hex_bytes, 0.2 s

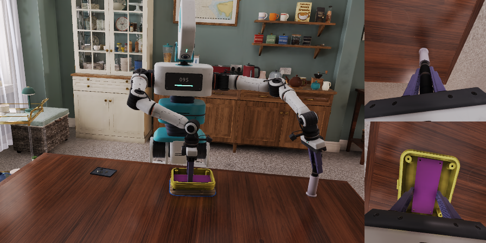R 66 668 1287, 0 100 0, 3 0 -100, 72. L 660 580 1255, 33 94 5, -14 0 99, 30. Base. Camera 718, 1 29 96, 100 -4 0

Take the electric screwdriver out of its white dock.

7F18098138008008007EA800800800800800800FFF800800800
